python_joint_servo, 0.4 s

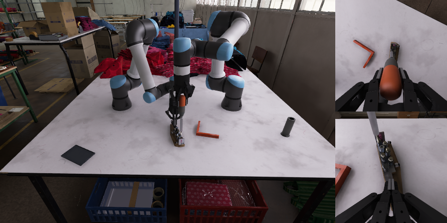R joints 55 26 134 188 125 -133, 348 -10 51, 69 0 -73, -1 -100 0, 0. L joints 31 10 92 102 92 53, 469 22 259, 1 2 -100, 38 -93 -2, 35. Camera 1267 -17 686, -85 -3 -52, -3 100 -1
right.servo_j([0.965, 0.448, 2.341, 3.279, 2.176, -2.324])
right.gripper.move(0.000)
left.servo_j([0.547, 0.174, 1.607, 1.776, 1.597, 0.932])
left.gripper.move(0.035)

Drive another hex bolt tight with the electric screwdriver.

right.servo_j([0.961, 0.460, 2.340, 3.285, 2.167, -2.327])
left.servo_j([0.557, 0.178, 1.611, 1.784, 1.597, 0.942])
left.gripper.move(0.026)
